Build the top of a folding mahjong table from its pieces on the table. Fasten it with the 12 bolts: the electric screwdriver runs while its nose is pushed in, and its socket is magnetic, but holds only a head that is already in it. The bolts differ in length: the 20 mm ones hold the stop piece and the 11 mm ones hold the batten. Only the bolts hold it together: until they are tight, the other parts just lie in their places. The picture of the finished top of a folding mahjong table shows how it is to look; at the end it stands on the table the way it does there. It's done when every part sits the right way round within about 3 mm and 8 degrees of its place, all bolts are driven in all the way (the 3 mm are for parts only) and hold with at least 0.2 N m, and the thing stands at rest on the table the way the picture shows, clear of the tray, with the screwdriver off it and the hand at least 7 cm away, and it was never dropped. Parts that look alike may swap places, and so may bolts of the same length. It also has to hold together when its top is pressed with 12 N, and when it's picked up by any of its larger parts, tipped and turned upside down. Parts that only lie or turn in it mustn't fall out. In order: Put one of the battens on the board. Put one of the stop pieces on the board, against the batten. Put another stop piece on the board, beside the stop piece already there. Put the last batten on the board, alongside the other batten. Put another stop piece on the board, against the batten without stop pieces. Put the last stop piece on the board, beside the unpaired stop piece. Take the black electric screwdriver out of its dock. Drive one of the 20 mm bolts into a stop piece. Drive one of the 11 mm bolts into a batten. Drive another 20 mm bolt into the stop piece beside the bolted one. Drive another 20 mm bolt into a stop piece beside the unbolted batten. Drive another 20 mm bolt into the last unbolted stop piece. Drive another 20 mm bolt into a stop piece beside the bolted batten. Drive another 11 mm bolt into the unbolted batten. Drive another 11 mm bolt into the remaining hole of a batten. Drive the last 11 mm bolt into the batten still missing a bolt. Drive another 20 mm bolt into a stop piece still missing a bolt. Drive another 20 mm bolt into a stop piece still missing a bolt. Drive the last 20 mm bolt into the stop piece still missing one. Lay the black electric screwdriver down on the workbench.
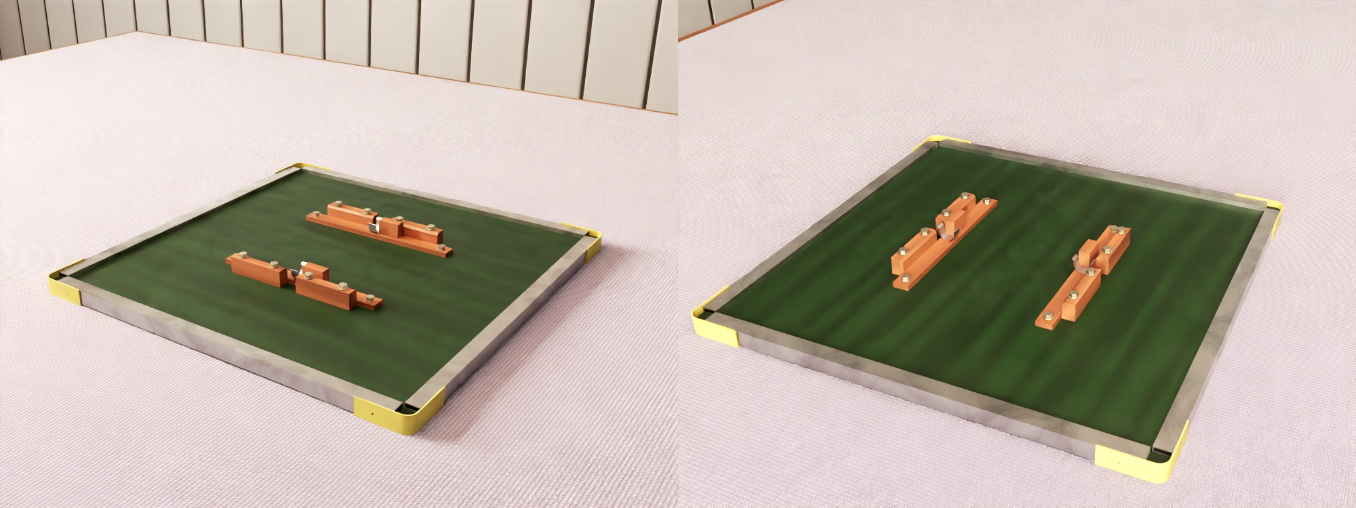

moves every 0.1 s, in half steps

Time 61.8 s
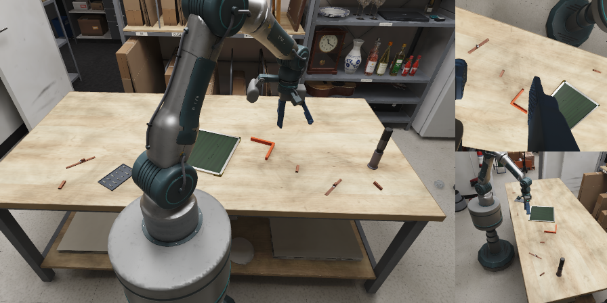C539 R549646465500600499400500503090e491533407

R496498498
hold
hold
R499496497
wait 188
B500506500
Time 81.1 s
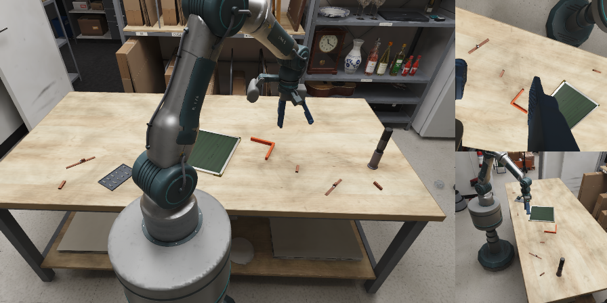C539 R549646465500600499400500503090e491534407

B500516500
B500529500
B500541501
B500551501
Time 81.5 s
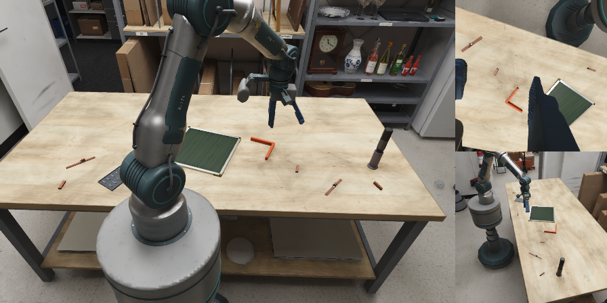C539 R538646466499600499400499503090e480533407

B500558501
B500563500
B500566500
B500566501
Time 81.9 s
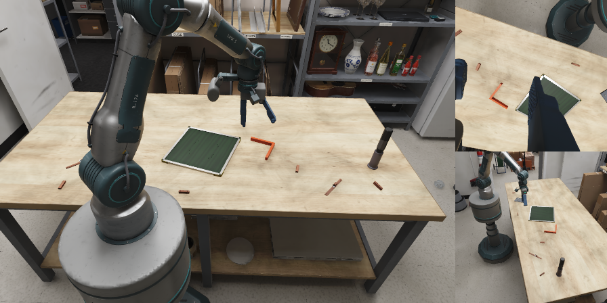C539 R512646466500600499400500503090e454533408

B500564501
B500558501
B500550501
B500540501
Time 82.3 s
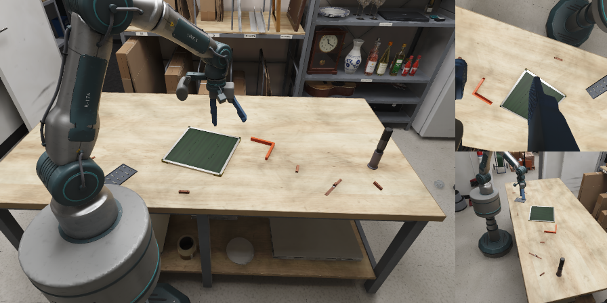C539 R487646467500600499400500502090e430534409

B500528500
B500516500
hold
hold
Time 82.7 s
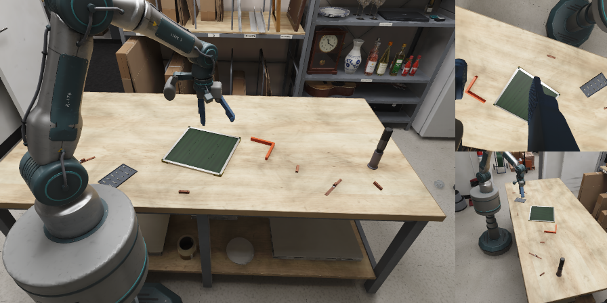C539 R479646468500600499400500502090e422534409

hold
hold
hold
hold
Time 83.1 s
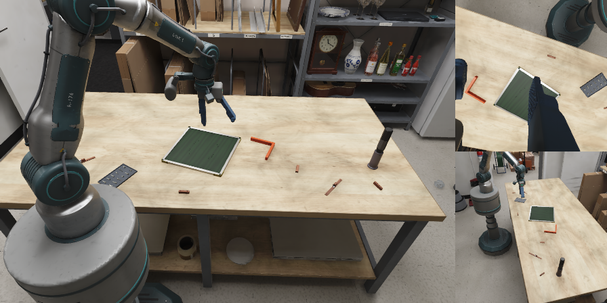C539 R480646468500600499400500502090e422534409

hold
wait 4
R496500498
R496506498e501512503
R499516497e501522503
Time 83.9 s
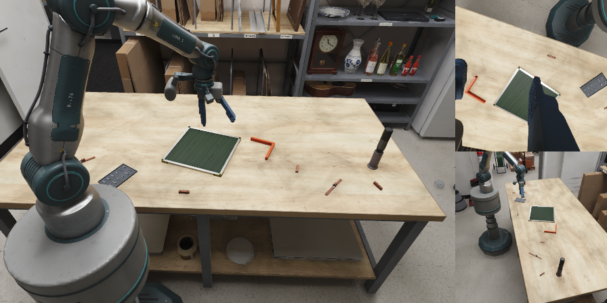C539 R479647468500600499400500502090e422534409

R499528497e502532501
R499536497e501540503
R496544498e501550503
R496550498e502558501
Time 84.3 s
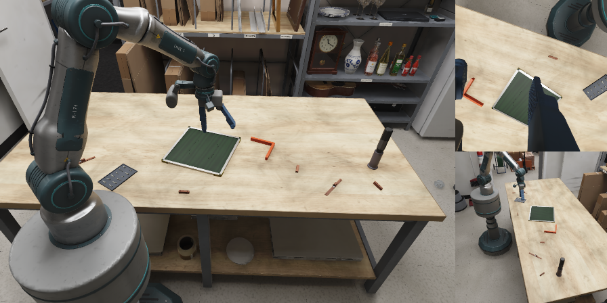C539 R480655468500600499400500502090e422542409

R496558498e502564501
R499564497e500574500
R499568497e496584498
R498572499e494594495
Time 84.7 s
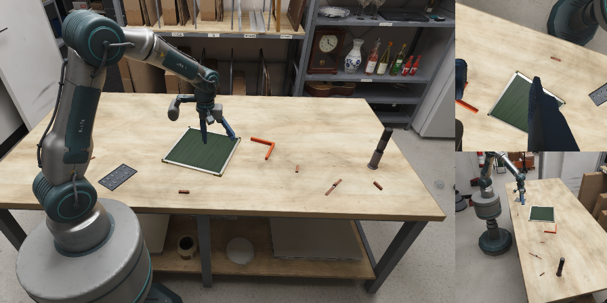C539 R480669468500600499400500502090e423553411

R496574498e491604491
R496574498e487614486
R497572496e482622482
R499570497e478628477
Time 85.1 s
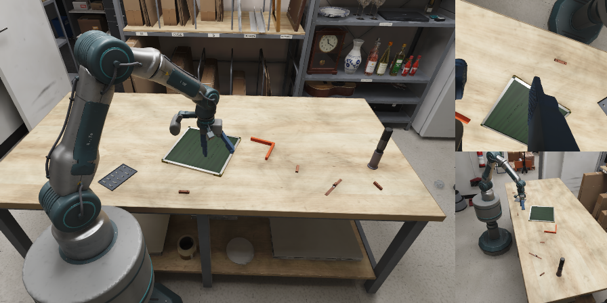C539 R479685468500600499400500502090e426565413

R499566497e473634473
R498562499e470638471
R498556499e467638467
R498548499e465634464
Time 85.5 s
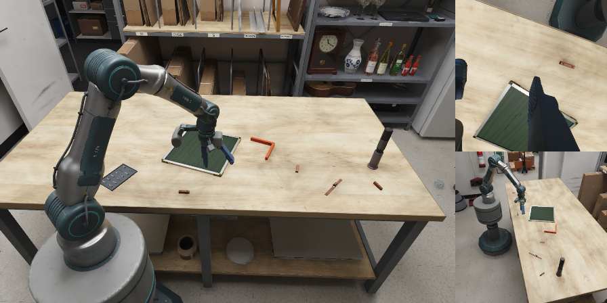C539 R480697468500600499400500502090e427576414

R498540499e463628463
R498530499e461620462
R498522499e463608463
R499512497e465594467
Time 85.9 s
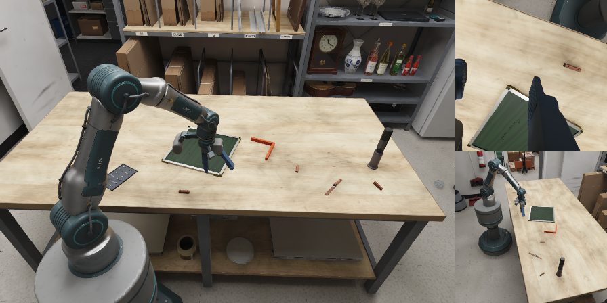C539 R480706468500600499400500502090e426585413

Re471578469
Re474562476
R498496499e482548482
Re489532490
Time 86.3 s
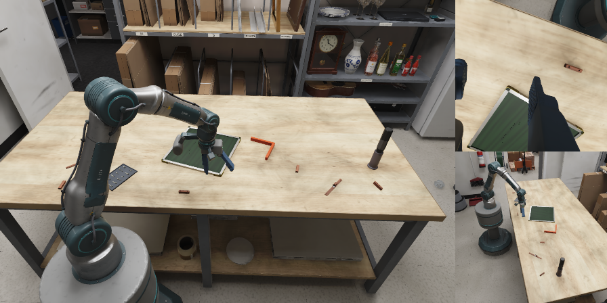C539 R480707468500600499400500502090e423593410

hold
hold
R496496498
R491486500
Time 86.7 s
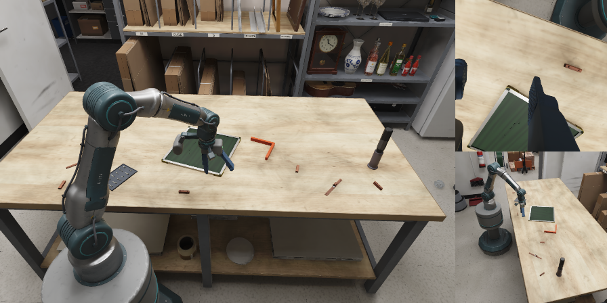C539 R480707468500600499400500502090e422594409

R480474503500498500500
R455474509499492502500
R428484513501488503460
R409496519500484504460
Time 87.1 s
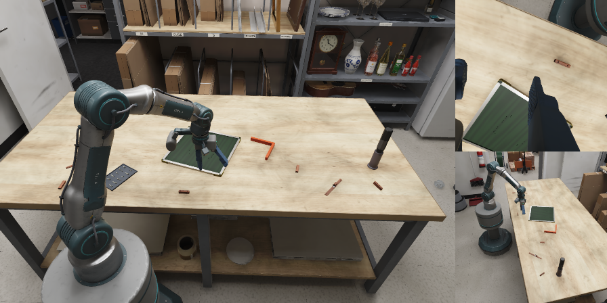C539 R471702470499600499400499498090e417592407

R400502523500484504460
R397506526500484504460
R394504527500484504487
R395506525500486504500
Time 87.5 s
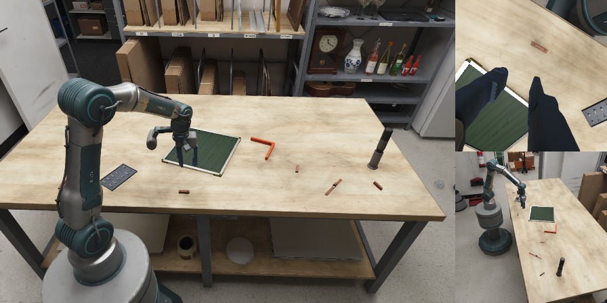C539 R450704475497600498401497486039e409590407

R394508527500488504500
R396508528502490505500
R396508528500490504500
R396510528500490504500
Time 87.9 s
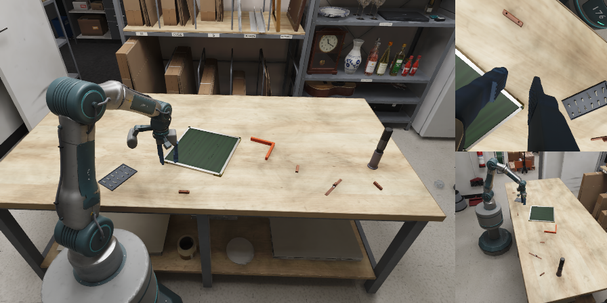C539 R428706481495600497403495478040e402589408

R394512527500490504500
R395510525500490504500
R396508523500490504500
R396506523500490504500
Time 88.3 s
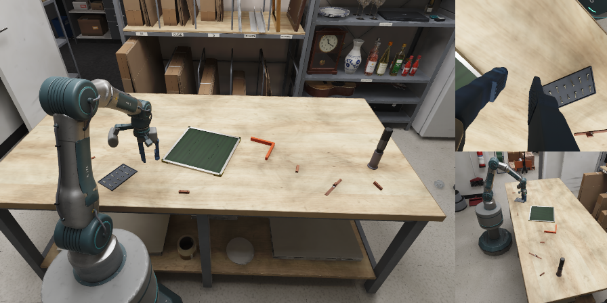C539 R407708487494600496405493470040e397590411

R396508523500490504500
R397508526500490504500
R399506527499490506500
R397506526499490506500
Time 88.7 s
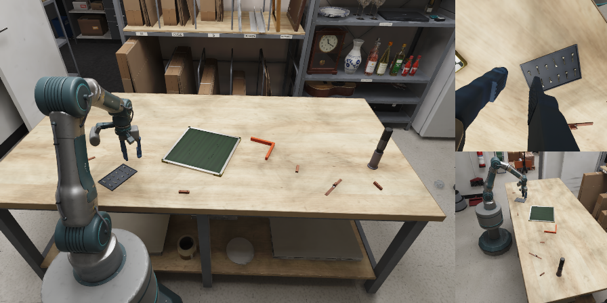C539 R385710492492600495407491463040e390592417

R398510524500490504500
R398512524500490504500
R397510526500490504500
R398510529500490504500
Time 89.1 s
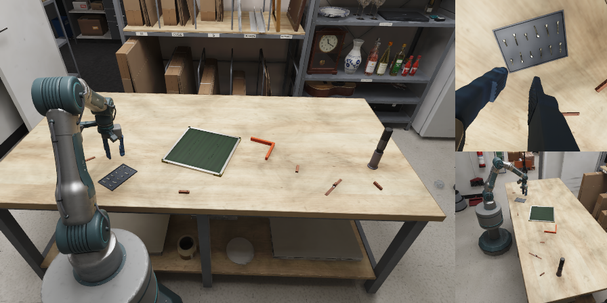C539 R364712497491599493411489457040e383595423

R398510529500488504500
R399512527499488506500
R398512524499486506500
R398512524499486506500
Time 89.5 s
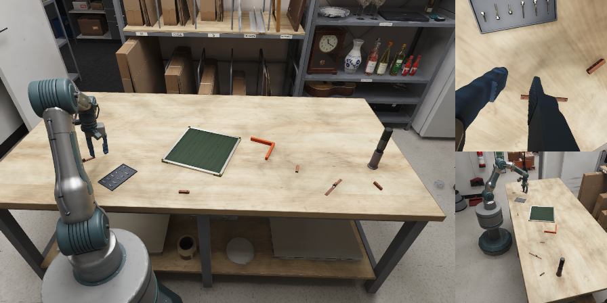C539 R342715503489599491415486449040e374601431

R402510524500486504500
R416510524500486504500
R430512523500490504500
R448514518500494504500
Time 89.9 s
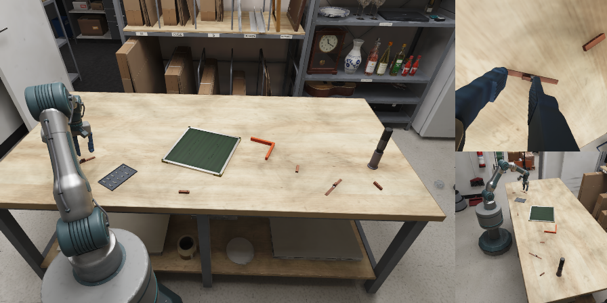C539 R324718508488599489421484441040e364608438

R463514515
R477512511
R487510507
R496504503
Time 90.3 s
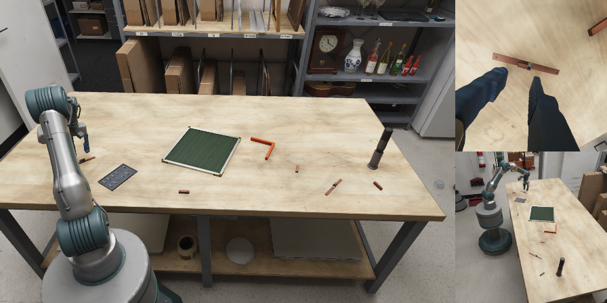C539 R318721511487599489422483440040e361612441

R500500500
hold
hold
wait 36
R503498495500500500503
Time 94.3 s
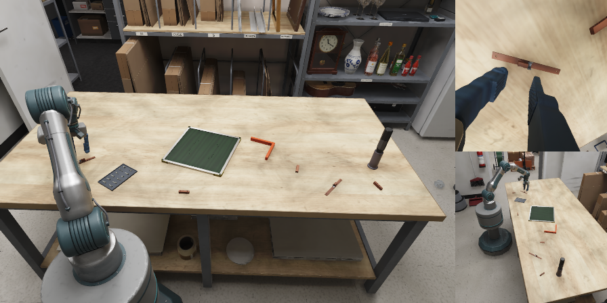C539 R317722511487599489422483440040e361612442

R509502487500500500503
R515506479500500500503
R517514475500500500496
R514518478
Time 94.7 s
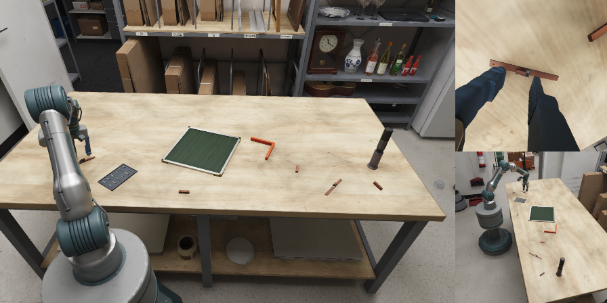C539 R320724508487599489422483440042e362611440

R508522484
R505518491500500500505
R504514497
R503508499
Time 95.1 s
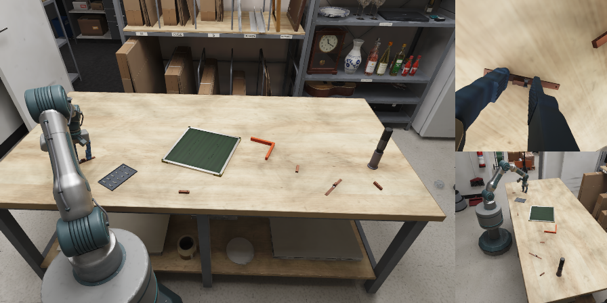C539 R321728506487599489422483440037e362611441

hold
hold
R501500498500500500463
hold
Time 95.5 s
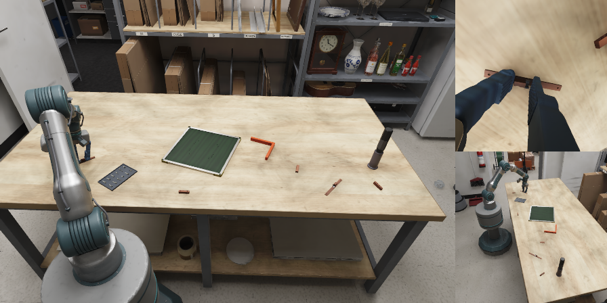C539 R321729506487599489422483440024e362611441

hold
hold
R501494498
R501484498
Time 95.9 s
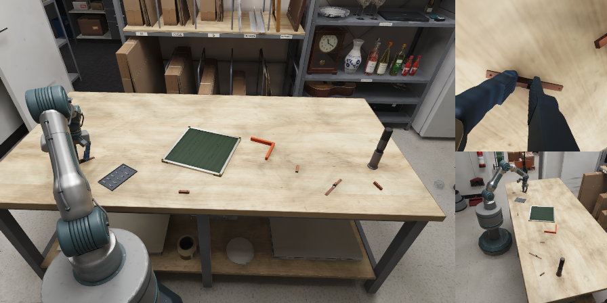C539 R321729506487599489422483440024e362612441

R502474496
R502472496
R504476497
R503484499
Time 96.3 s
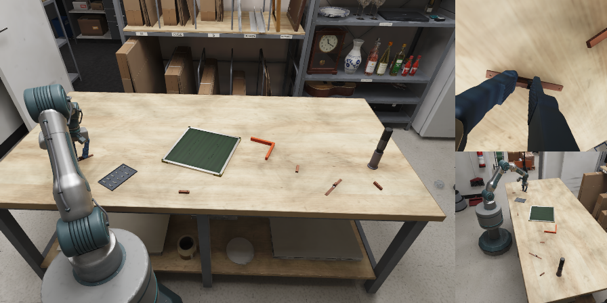C539 R321724506487599489422483440024e362610439

hold
hold
hold
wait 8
R509492500500502500500
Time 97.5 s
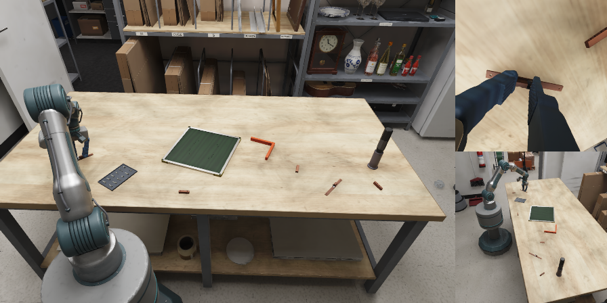C539 R321723506487599489422483440024e363609439

R517484502500506500500
R536480505500518500500
R553484507500534500500
R570488509499548502500
